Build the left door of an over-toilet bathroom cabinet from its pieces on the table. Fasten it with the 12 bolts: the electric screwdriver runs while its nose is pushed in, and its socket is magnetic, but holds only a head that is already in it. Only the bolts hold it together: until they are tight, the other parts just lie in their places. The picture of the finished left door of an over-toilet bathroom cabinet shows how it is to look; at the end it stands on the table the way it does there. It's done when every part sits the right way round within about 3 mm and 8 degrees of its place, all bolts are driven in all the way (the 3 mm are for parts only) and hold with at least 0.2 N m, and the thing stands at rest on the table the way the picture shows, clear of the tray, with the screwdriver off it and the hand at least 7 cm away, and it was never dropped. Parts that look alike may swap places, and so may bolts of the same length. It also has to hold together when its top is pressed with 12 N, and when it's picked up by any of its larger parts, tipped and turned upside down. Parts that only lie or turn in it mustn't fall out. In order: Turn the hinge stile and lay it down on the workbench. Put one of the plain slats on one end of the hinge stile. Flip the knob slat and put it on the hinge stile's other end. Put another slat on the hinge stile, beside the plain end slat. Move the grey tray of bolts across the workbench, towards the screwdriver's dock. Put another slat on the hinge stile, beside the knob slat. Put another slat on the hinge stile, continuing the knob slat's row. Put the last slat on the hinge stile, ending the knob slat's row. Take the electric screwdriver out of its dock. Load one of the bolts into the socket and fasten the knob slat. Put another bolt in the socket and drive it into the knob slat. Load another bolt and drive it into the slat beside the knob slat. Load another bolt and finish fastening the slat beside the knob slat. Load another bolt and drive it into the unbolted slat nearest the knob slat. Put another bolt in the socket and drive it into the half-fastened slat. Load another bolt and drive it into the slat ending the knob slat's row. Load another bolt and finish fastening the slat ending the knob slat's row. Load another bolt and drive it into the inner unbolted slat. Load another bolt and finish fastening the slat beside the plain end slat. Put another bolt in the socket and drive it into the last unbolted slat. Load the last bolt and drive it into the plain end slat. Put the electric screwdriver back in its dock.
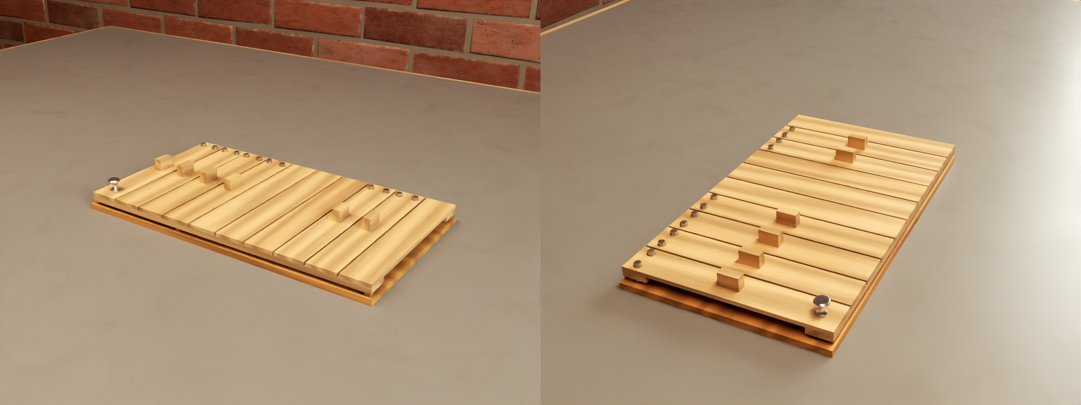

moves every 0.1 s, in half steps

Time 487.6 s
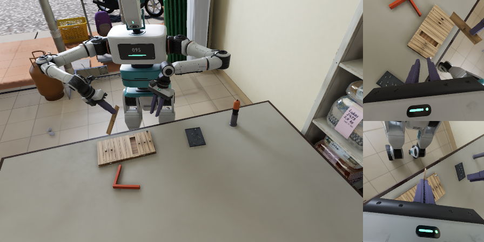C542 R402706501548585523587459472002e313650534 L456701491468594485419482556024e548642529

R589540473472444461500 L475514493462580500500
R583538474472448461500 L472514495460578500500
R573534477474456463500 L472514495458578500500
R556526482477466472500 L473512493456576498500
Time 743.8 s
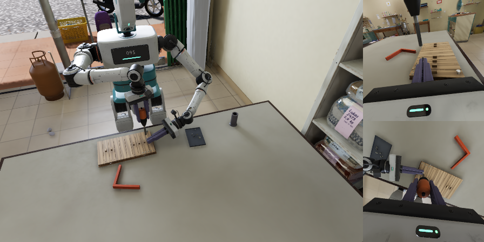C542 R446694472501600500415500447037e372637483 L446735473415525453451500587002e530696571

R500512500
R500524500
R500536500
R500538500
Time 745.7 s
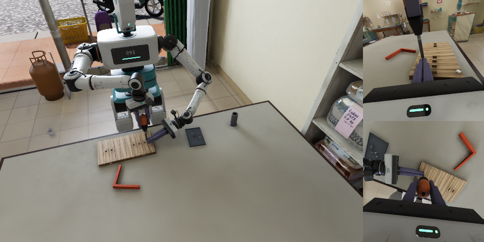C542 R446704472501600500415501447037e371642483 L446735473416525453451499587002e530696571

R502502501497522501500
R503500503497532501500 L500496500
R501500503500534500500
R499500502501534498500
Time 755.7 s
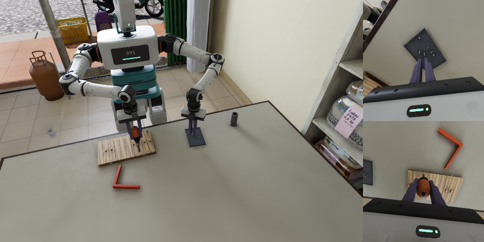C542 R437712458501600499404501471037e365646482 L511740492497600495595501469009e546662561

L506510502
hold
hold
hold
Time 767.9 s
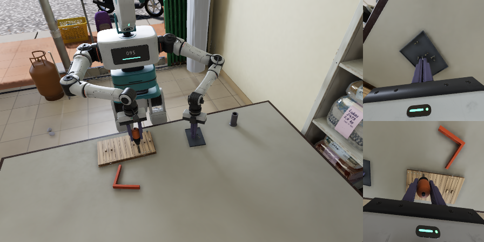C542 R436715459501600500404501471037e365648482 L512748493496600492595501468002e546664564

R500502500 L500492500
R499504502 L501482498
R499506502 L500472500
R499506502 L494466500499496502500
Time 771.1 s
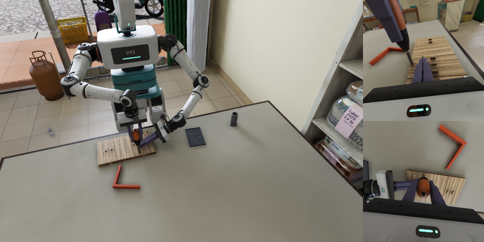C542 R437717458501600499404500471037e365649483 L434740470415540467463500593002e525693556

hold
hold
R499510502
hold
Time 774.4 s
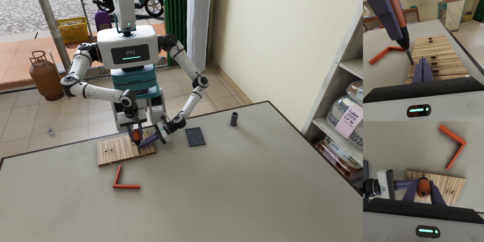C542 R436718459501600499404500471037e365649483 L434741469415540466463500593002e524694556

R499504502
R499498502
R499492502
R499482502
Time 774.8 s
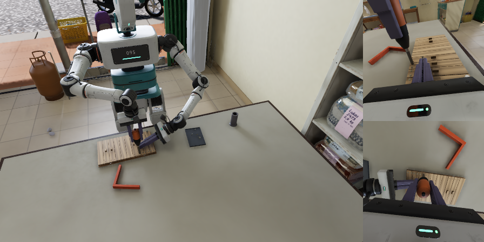C542 R436717459501600499404500471037e365648482 L434741469414540467464500593002e524694556

R499468502
R501450503
R506438502500498500500
R512432513500490500500 L500500500
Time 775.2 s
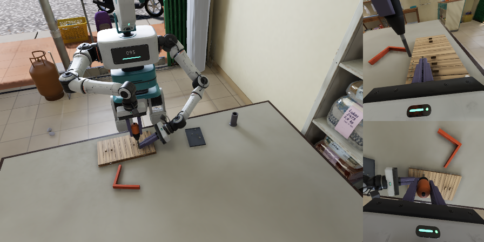C542 R437705459501600500405501470037e366644482 L434741469415540467463500593002e524694556

R520434530500482500500 L502496501
R530446544500474500500 L510488502499496504500
R535462553500470500500 L520482504497494507500
R529476546500476500500 L533482509495490513500
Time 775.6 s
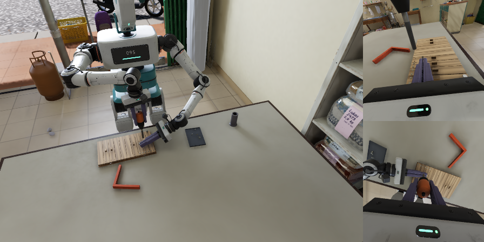C542 R444695469501600500412500452037e370638483 L437739470414536463460500592002e526694558

R520486532500484500500 L546482514491484516500
R512492518 L544484513491484516500
R507496509 L534486511495488513500
L519490507497494507500
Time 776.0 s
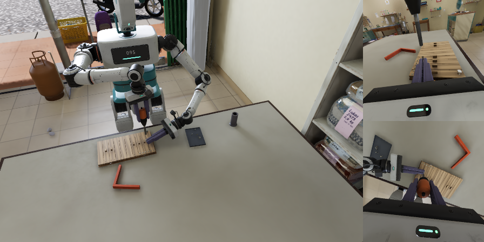C542 R446694473500600500415500448037e372637483 L446736473416526453451499587002e529697571

L507494503
hold
hold
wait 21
R500506500
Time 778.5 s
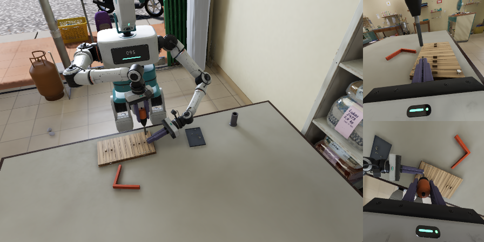C542 R446694473501600500415500448037e372637483 L446735473416525453451499587002e529697572

R500516500
R501528498
R503538499
R503534499
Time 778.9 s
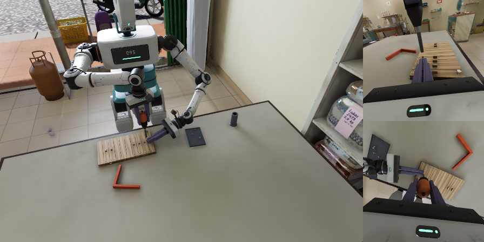C542 R446700472500600500415500448037e372640483 L446735473416525453451499587002e529697572

R502520501
R500510500
R500506500
R498506499
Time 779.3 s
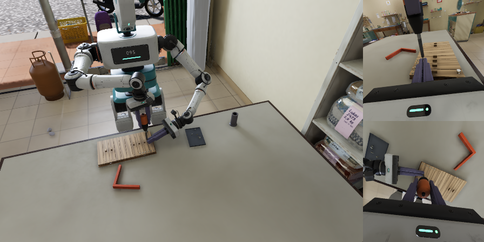C542 R446703472501600500415501448037e372642483 L446736473416526453451499587002e529697572

R500504500498498499500 L498494499
hold
R500502500500500500500
hold
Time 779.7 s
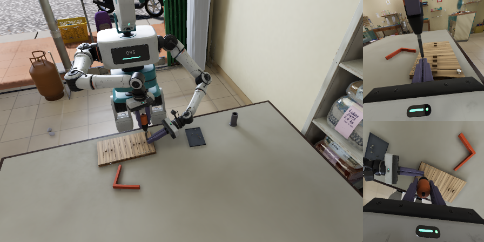C542 R446704472501600500415500447037e372642483 L446736473416526453451499587002e529697572

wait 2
R500502500
R498500499
R496500499
R499500497
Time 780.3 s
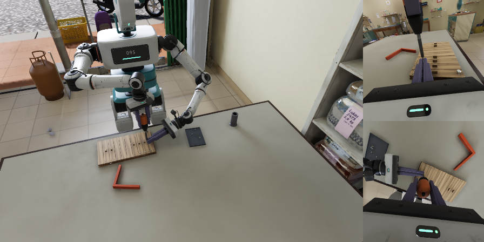C542 R446703472501600500415501447037e372642483 L446735473416526453451499587002e529697571

R503502499500506500500
R504502501500518500500 L502498501499500502500
R503502503498530499500
R500502504498534499500
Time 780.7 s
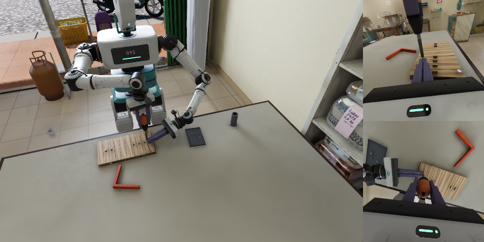C542 R446703472501600500410500455037e372642483 L446735473416525453451499587002e529697572

R499502504501534498500
R497502503501536498500
R496502500500536500500
R498502499502534501500 L500498500
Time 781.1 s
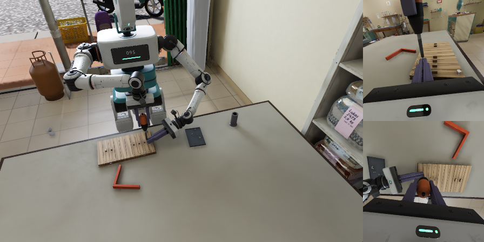C542 R446703472501600499402501481037e371642483 L446735473416525453451499587002e529697572

R499502497502534501500
R500502500500534500500
R502500501500534500500
R502498501500534500500
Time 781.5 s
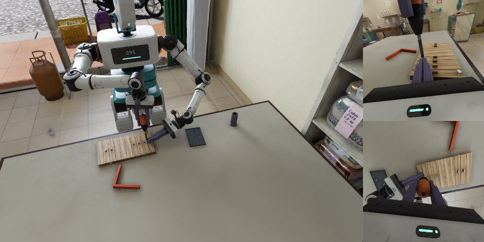C542 R446703472501600499401501510037e371642483 L446735473416525453451499587002e529697572

R501500503500534500500
R501500503500534500500
R501500503500534500500
R499500502500534500500
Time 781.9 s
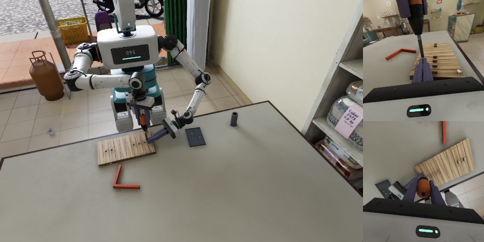C542 R446704472500600499407500536037e372642483 L446735473416525453451499587001e529697572

R497500501501534498500
R498500499501534498500
R500500500502528501500
hold
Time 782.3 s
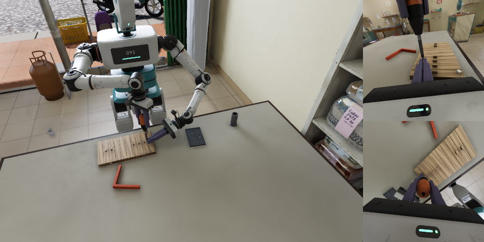C542 R445704472500600499417501556037e371642483 L446735473416525453451499587002e529697572

R500498500500504500500
hold
hold
hold
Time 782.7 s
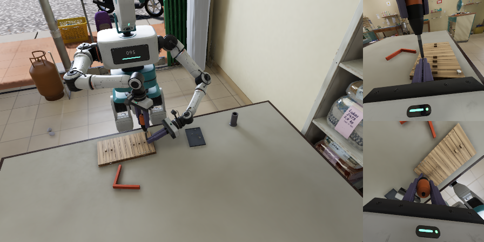C542 R445704472500600499419501559037e371642483 L446735473416525453451499587002e529697572

R500500500500496500500
R499498502500480500500
R501496503500462500500
R502496501500448500500
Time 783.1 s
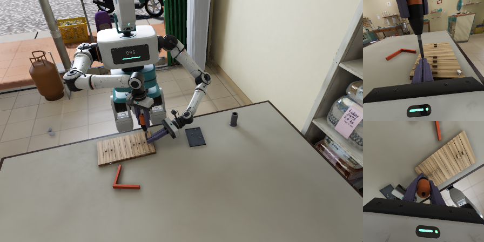C542 R446703472500600499409501542037e371642483 L446735473416525453451499587002e529697572

R502496501500440500500
R500496500500438500500
R502496501500442500500
R500498500502466501500
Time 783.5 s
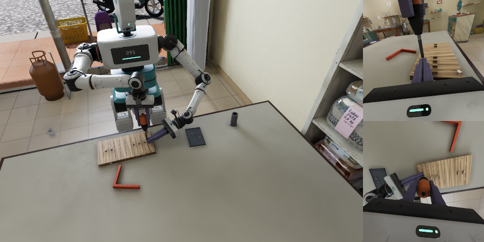C542 R446703472501600499400501500037e371642483 L446735473416525452451499587002e529697572

hold
R500498500500498500500
hold
R500496500
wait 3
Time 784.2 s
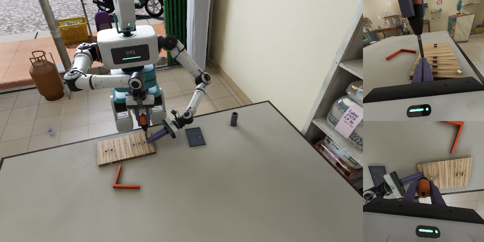C542 R446703472501600499400501498037e372642483 L446735473416525453451499587002e529697572

hold
L500502500500500500514
L500502500500500500508
hold
hold
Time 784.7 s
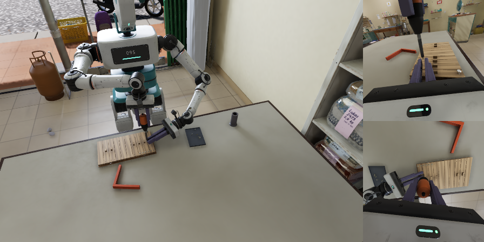C542 R446703472501600499400501498037e372642483 L446735473415525453451499587009e529698572

hold
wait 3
L501498503
L505498504
L512498507503500499500
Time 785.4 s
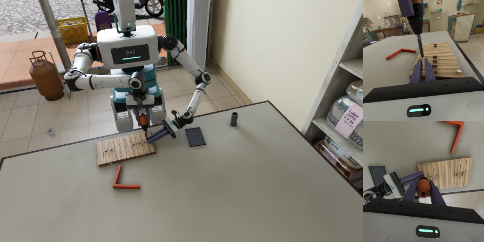C542 R446703472501600499400501498037e372642483 L447735473416525452451499587009e529697572

R498498499 L523498513510498502500
R492498493500496500500 L534496518522494504500
R482502480500488500500 L544498524541488506500
R470510467500482500500 L552498527557480508500
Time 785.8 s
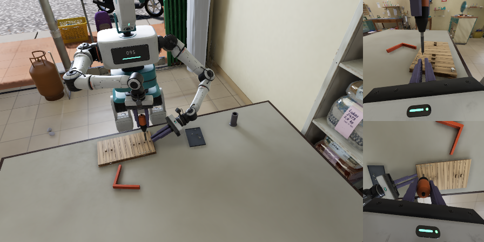C542 R444704470501600499400501493037e370642483 L454734477417531453447483583009e536691575

R458518455500476500500 L555500529572474509500
R455524452500474500500 L557502529579468512500e550410494
R459526456500478500500 L558500527582462511500
R471522465499484502500 L557500525580458510500
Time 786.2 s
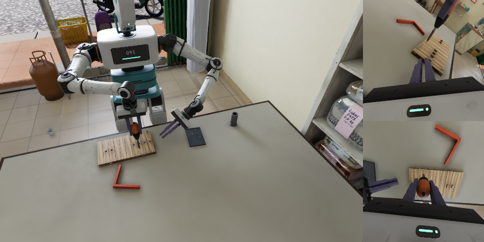C542 R435709460501600500403501476037e363645482 L466734483425551458434440545009e547672575

R487516480499490502500 L557500525577452507500
R494510493 L557500525575448506500
R498504499498498499500 L556498520573446505500
R500502500 L555498518569442504500
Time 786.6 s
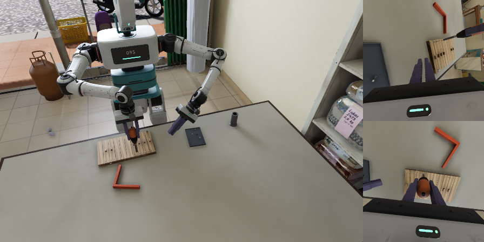C542 R433712457501600499404500471037e362646482 L479734488437569465433429479009e551658574

R500500500 L553500517566438501500
L556502516563434499500
L555502513560430496500
L555502513556428494500
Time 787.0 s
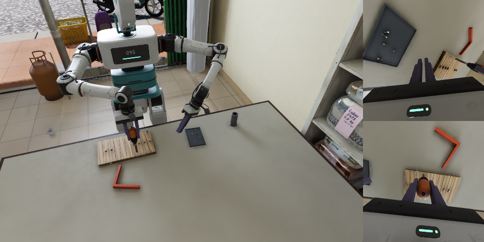C542 R433712457501600499404500471037e362646482 L491735492452584475459453422009e552650573

L554504515552426493500
L557506514547424491500
L558508512541426488500
L554510511537432489500
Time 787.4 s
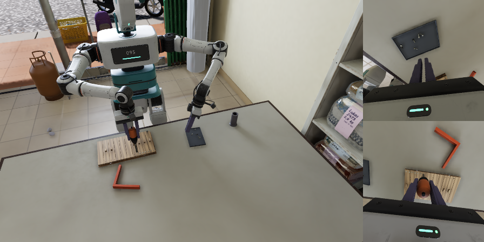C542 R433712457501600499404501471037e362646482 L504736495470594485509487401009e551646570

L549516513528444490500e495486481
L541518510519460490500
L530518510511478494500
L519516506503490497500
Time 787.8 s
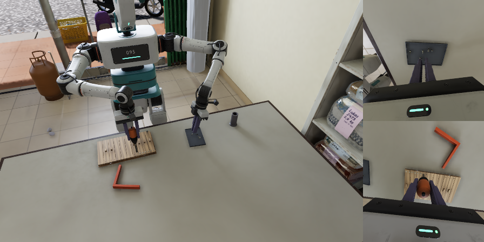C542 R433712457501600499404501471037e362646482 L512739497479598492538500408009e550645567

L509512504
L502506501
L500502500
hold
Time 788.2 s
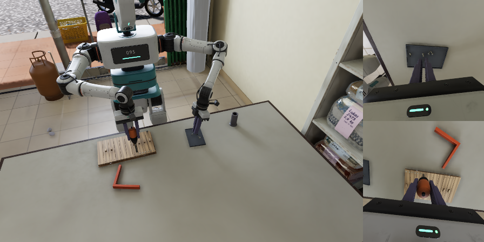C542 R433712457501600499404501471037e362646482 L514741497480598492541500409009e550645568

hold
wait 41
R499500502 L500502500498502506500
R499502502 L500506500496502511500
R500506500 L500512500493502519500
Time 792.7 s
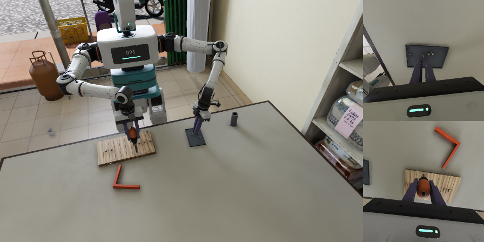C542 R433713457501600499404501471037e362646482 L514742497475596490540501408009e551646569

R500508500 L496516499490502526500
R500506500 L498518499491500522500
R500504500 L500516500493500512500
R500504500 L501512498
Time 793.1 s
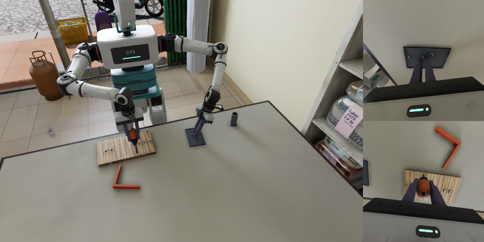C542 R433714457501600499404501471037e362647482 L514746497462591485539501408009e552650573

R499506502 L502510501
R499506502502500501500 L500506500
hold
hold
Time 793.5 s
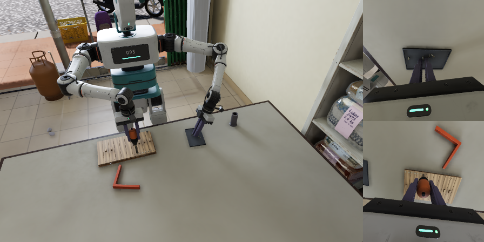C542 R433714457501600499404501471037e362647482 L514747497462591484539500408009e552651573

L500500500502500501503
L500500500502500501503
L500500500500500500503
L500500500500500500503
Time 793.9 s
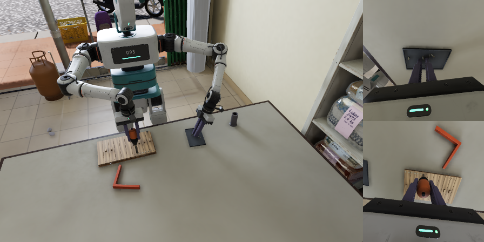C542 R433714457501600499404501471037e362647482 L514747497462591485539501408012e551651573

L500500500500500500495
hold
hold
hold
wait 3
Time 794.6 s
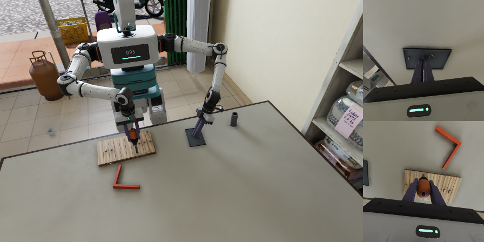C542 R433714457501600499404501471037e362647482 L514747497462591485539501408004e551651573

L500500500501500496500
L502500501504500491500
L504502501507500483500
L504502500510500476500
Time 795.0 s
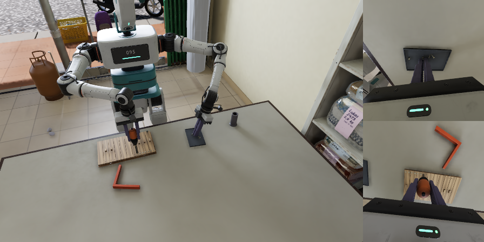C542 R433714457501600499404500471037e362647482 L515747497470595488539501408004e551649571

L506502502511500472500
L506502502511500472500
L506504502511500478500
L504502501509500484500
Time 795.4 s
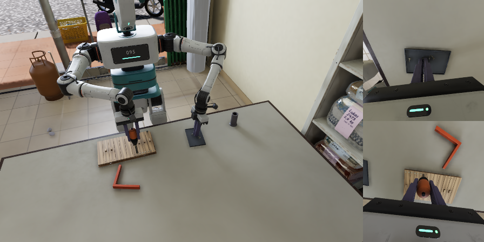C542 R433714457501600499404501471037e362647482 L516747498488599496539501408004e549647563

L504502501504500491500
L500500500
L497502501
hold
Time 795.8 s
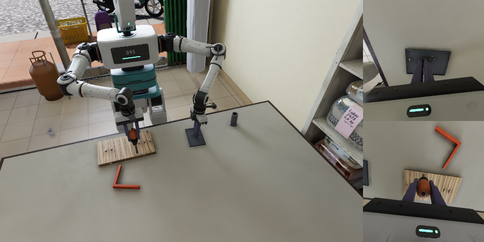C542 R433714457501600499404500471037e362647482 L515748498491600497539501408004e548647561

L498502499
L498502499500500500495
hold
hold
hold
